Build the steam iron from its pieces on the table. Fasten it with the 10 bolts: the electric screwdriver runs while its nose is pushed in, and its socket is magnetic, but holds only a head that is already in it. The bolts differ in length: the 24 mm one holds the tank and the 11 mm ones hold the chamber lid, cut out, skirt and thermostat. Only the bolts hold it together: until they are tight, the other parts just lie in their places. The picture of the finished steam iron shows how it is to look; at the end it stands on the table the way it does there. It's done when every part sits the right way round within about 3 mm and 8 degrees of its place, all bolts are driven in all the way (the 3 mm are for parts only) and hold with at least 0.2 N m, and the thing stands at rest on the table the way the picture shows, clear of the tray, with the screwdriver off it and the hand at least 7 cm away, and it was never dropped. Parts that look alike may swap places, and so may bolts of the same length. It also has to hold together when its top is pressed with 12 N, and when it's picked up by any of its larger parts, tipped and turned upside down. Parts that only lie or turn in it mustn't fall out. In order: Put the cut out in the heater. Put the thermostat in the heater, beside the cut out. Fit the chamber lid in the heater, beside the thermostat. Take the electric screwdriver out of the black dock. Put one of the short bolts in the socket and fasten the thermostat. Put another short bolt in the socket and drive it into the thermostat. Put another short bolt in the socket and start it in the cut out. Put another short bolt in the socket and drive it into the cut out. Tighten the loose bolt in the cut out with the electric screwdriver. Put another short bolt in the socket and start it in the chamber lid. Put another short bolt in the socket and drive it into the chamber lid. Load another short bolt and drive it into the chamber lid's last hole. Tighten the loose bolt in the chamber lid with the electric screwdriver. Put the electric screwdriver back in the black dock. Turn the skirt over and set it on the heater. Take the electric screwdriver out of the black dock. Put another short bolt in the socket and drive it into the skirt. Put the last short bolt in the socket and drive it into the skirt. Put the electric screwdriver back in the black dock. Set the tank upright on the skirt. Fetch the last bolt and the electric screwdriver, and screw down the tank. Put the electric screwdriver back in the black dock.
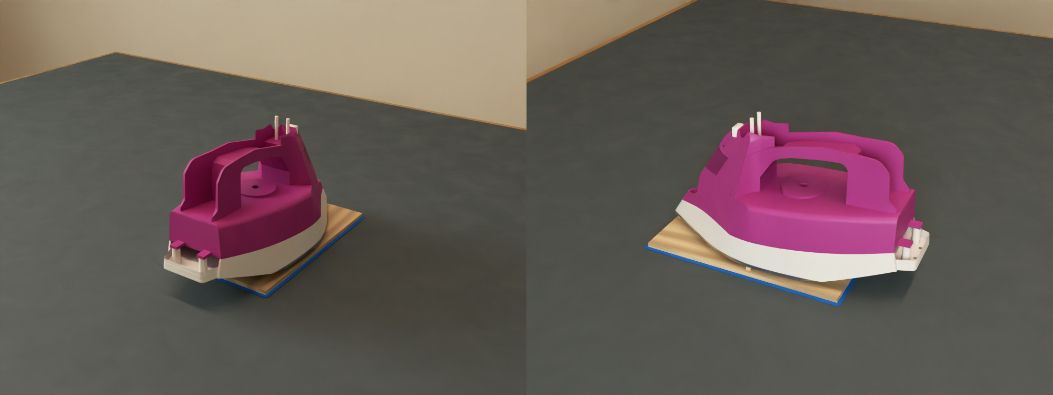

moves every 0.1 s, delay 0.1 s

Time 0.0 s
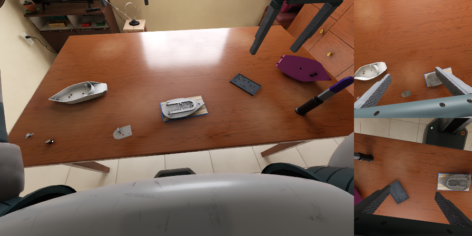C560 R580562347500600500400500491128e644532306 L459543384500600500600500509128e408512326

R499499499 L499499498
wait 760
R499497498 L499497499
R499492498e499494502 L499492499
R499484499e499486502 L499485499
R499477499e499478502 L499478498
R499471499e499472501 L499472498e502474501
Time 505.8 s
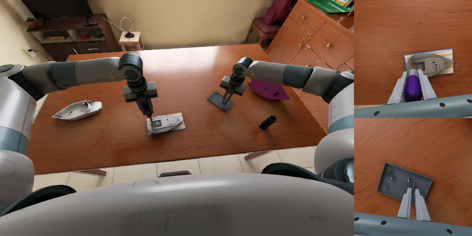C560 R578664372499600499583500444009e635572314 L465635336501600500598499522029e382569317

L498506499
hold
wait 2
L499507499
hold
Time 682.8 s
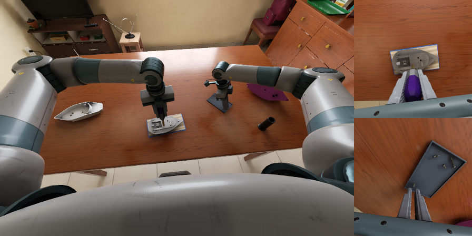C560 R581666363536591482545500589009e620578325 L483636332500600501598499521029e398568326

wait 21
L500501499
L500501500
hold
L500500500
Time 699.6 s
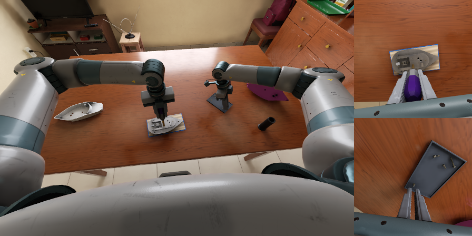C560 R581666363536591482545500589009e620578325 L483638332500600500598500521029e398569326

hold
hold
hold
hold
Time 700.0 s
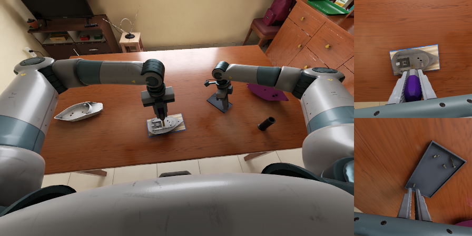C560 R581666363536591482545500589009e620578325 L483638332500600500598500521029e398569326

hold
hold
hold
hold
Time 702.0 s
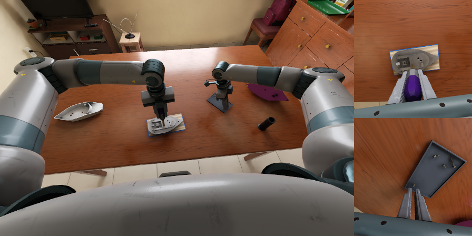C560 R581666363536591482545500589009e620578325 L483638332500600500598500521029e398569326

hold
hold
hold
hold
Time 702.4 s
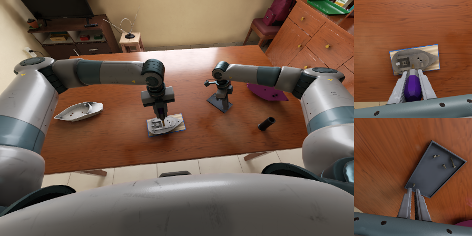C560 R581666363536591482545500589009e620578325 L483638332500600500598500521029e398569326

hold
hold
hold
hold
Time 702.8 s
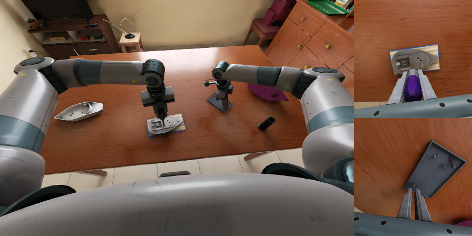C560 R581666363536591482545500589009e620578325 L483638332500600500598500521029e398569326

hold
R500502499
R500505499
R500508499
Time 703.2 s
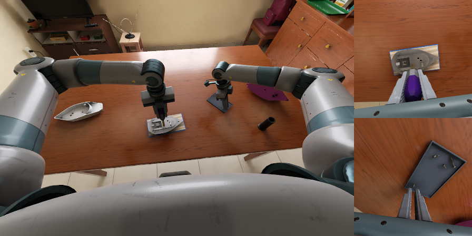C560 R581666363536591482545500589009e620578325 L483638332500600500598500521029e398569326

R499508499
R499507498
R499505498
hold
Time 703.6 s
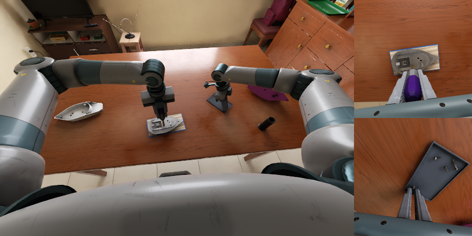C560 R581669363537591482545500589009e619579325 L483638332500600500598500521029e398569326

hold
hold
hold
hold
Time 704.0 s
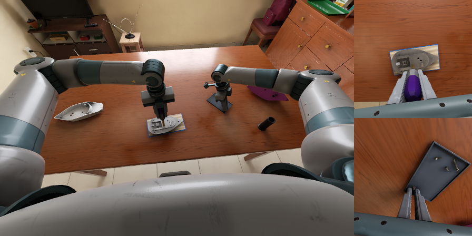C560 R581670363537591482545500589009e619580325 L483638332500600500598500521029e398569326

hold
hold
hold
hold
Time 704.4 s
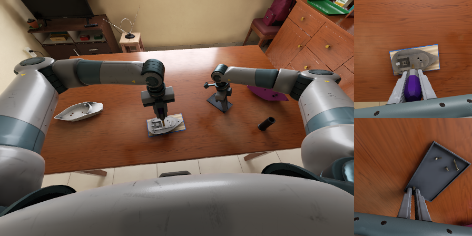C560 R581670363537591482545500589009e619580325 L483638333500600500598500521029e398569326

hold
hold
hold
hold
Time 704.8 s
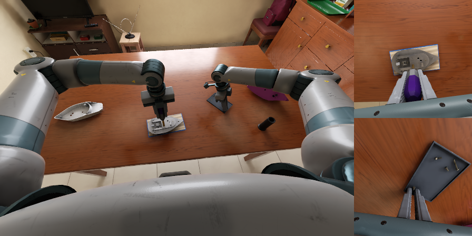C560 R581670363537591482545500589009e619580325 L483638333500600500598500521029e398569326

hold
hold
hold
hold
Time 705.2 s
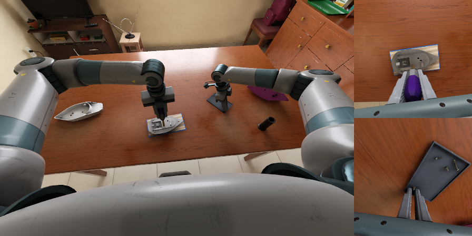C560 R581670363537591482545500589009e619580325 L483638333500600500598500521029e398569326

hold
hold
R500500499500500501497
hold
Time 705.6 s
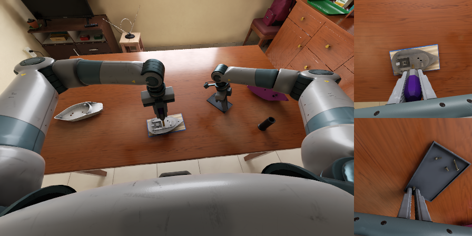C560 R581669363537591482545500589009e619580325 L483638333500600500598500521029e398569326

R500500499500500500497
hold
hold
hold
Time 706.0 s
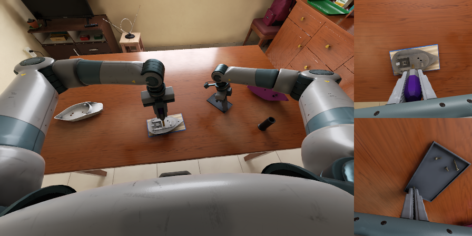C560 R581670363536591482545500589001e619580325 L483638333500600500598500521029e398569326

hold
R500500499500500500506
hold
hold
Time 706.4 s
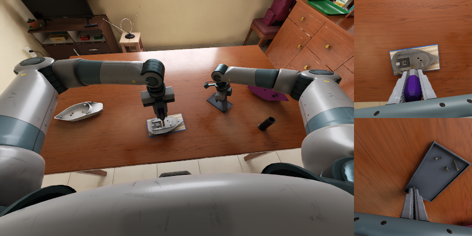C560 R581670363536591482545500589002e619580325 L483638333500600500598500521029e398569326

hold
hold
hold
hold
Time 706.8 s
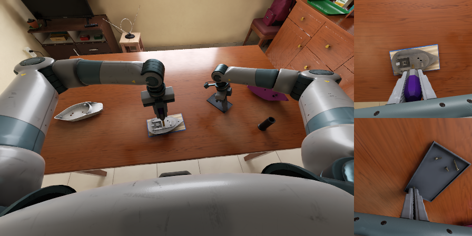C560 R581670363536591482545500589002e619580325 L483638333500600500598500521029e398569326

hold
hold
hold
hold
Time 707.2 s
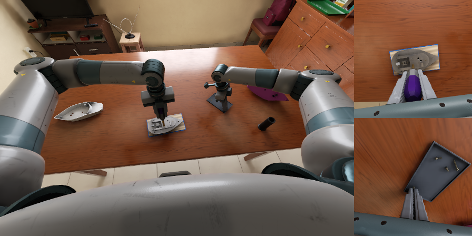C560 R581670363536591482545500589002e619580325 L483638333500600500598500521029e398569326

hold
hold
hold
hold
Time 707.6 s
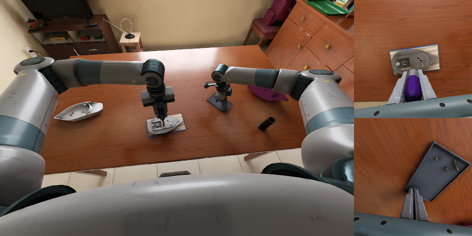C560 R581670363536591482545500589002e619580325 L483638333500600500598500521029e398569326

hold
hold
hold
hold
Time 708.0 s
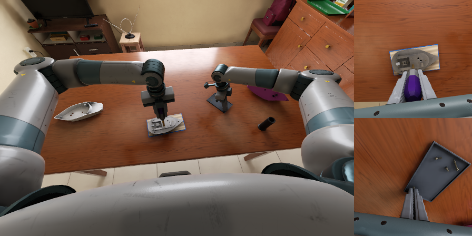C560 R581670363536591482545500589002e619580325 L483638333500600500598500521029e398569326

hold
hold
hold
hold
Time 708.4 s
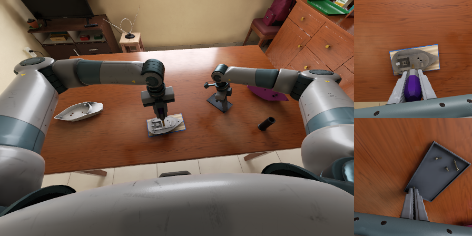C560 R581670363536591482545500589002e619580325 L483638333500600500598500521029e398569326

hold
hold
hold
hold
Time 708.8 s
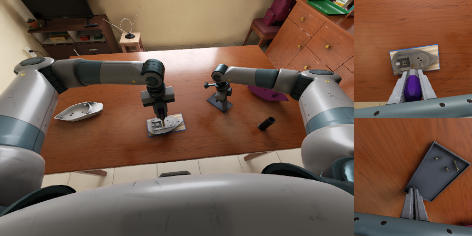C560 R581670363536591482545500589002e619580325 L483638333500600500598500521029e398569326

hold
R500495500500500500490 L499497499
R500486500 L499487499
R496475497501499505500 L504474500500502500500
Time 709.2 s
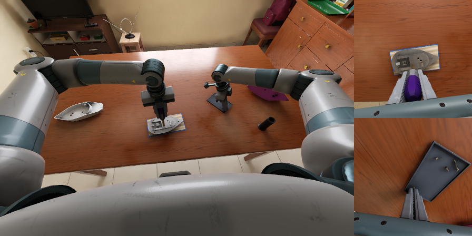C560 R581669363536591482545500589002e619580325 L483638332500600500598500521029e398569326

R489466491501498513500 L513460502500504500500
R480465484502496525500 L527453505500508500500
R472470478503493535500 L541455508500511500500
R466478476505491543500 L552460511500516500500
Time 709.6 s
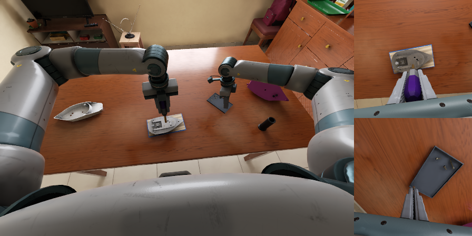C560 R577659360521597484541506591001e627575321 L488626333500600500599500516029e402562328

R464484477507490546500 L558465513501519500500
R464487479510490548500 L561469514501523500500
R463487480512491548500 L562473514501525499500
R461488480514492547500 L563476515501525499500
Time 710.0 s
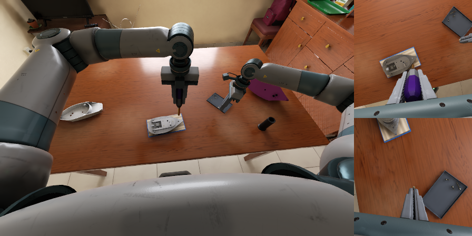C560 R565654353472596492525515596001e643574303 L507615338500600500600500493029e420554335

R458489479516493546500 L564480514500523499500
R458493481516495542500 L563487514501519499500
R460498485515497535500 L562496515501515499500
R466503491511499524500e499523486 L552506513501511499500
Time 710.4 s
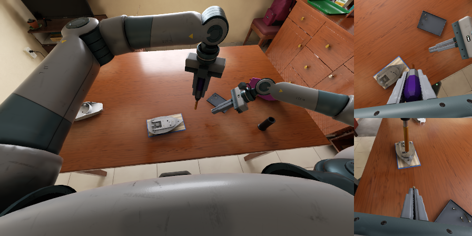C560 R551651346429570502510507599001e653577286 L529609343500600500595500468029e441549337

R473508496507500513500 L535515509501508499500
R480508499 L518520504
R486506499501500502500 L505520501
L500515500
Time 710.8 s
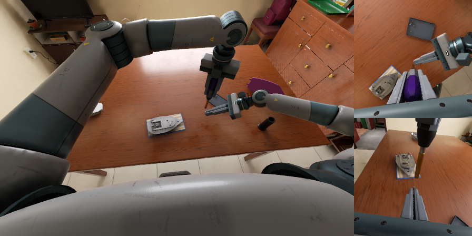C560 R542653345418557507509501600001e652583283 L540614346501600500591499459029e455550336

L499510499
L499505498
hold
L499500499
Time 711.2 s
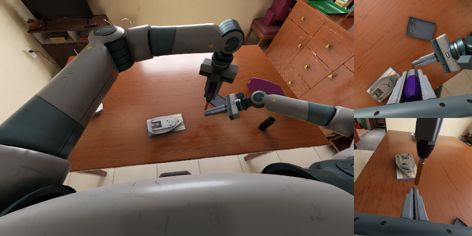C560 R541654345418557507509501600001e652584283 L541618346501600500591499459029e455553336

hold
hold
hold
R499499499
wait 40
L498500498
L497503496
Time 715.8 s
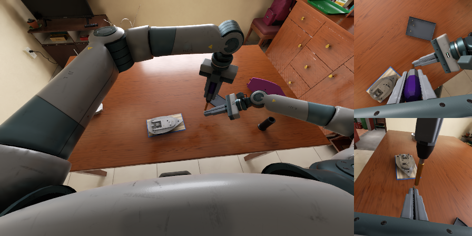C560 R541654345418557507509501600001e651584283 L541618346501600500591499459029e455554336

L497505495
L497506496
L498504497
L498503498
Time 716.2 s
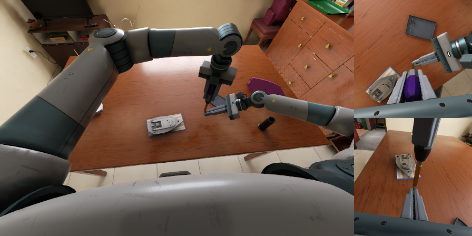C560 R541654345418557507509501600001e651584283 L540620346501600500591499459029e455555336

hold
hold
L499498499
hold
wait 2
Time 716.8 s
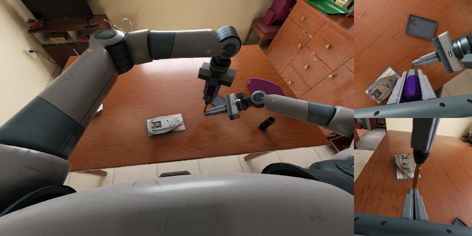C560 R541654345418557507509501600001e651584283 L540621345501600500591499459029e455555336

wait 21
L499499499
L499500498
L499501498500498500500
L499501498500493500500
L499500499500486500500
L499499499500478500500
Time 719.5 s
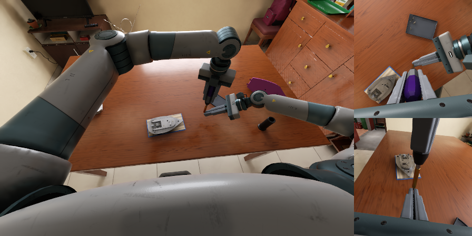C560 R541654345418557507509501600001e651584283 L540622345501600500592499462029e455556336

R499498499 L499499499500472500500
L499499499500469500500
L499499499500468500500
L499499499500468500500
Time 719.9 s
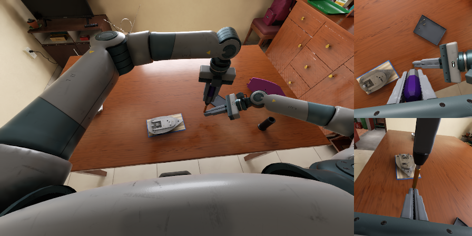C560 R541654345418557507509501600001e651584283 L540622345501600500599499490029e455556336

L499499499500469500500
L499499499500469500500
L499499498500469500500
L499499498500468500500
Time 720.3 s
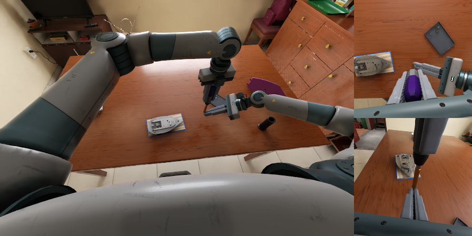C560 R541654345418557507509501600001e651584283 L540622346500600500597500526029e455557336

L499498498500468500500
L499498499500468500500
L499499498500472500500
L499499498500479499500
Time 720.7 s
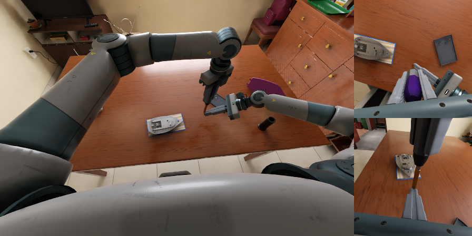C560 R541654345418557506508501600000e651584283 L540622345500600500580500560029e455558336

L499500498500490499500
L499500499500502499500
L499500499499511500500
L500499499500516500500
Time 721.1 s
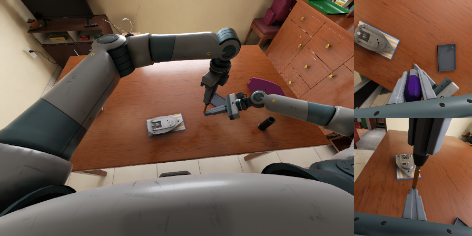C560 R542654345418557506509501600000e651584283 L540623345500600500569500572029e455558336

L500499499500515500500
L499499499500510500500
hold
hold
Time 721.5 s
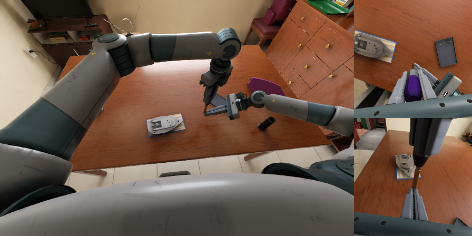C560 R541654345418557507509501600001e651584283 L540623345500600500580500560029e455558336

hold
hold
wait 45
R499498499500500500514
R499499499500500500508
